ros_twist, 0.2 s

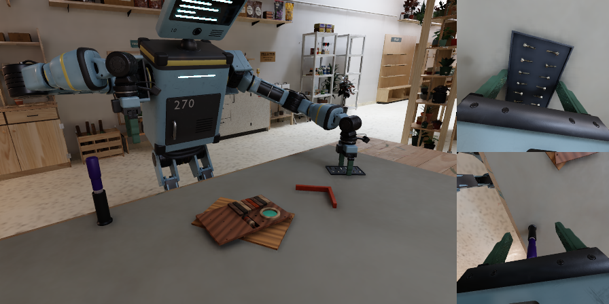R 339 -330 282, 0 0 -100, 100 -7 0, 85. L 519 534 16, -1 0 -100, 78 -63 -1, 96. Base. Camera 1143 -503 472, -80 52 -31, 55 83 -3

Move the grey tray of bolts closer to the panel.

right_twist: {linear: {x: 0.000, y: 0.000, z: 0.000}, angular: {x: 0.00, y: 0.00, z: 0.00}}
right_gripper: {position: 0.085}
left_twist: {linear: {x: 0.002, y: 0.000, z: 0.073}, angular: {x: 0.00, y: 0.00, z: 0.00}}
left_gripper: {position: 0.080}
cmd_vel: {linear: {x: 0.000, y: 0.000}, angular: {z: 0.00}}
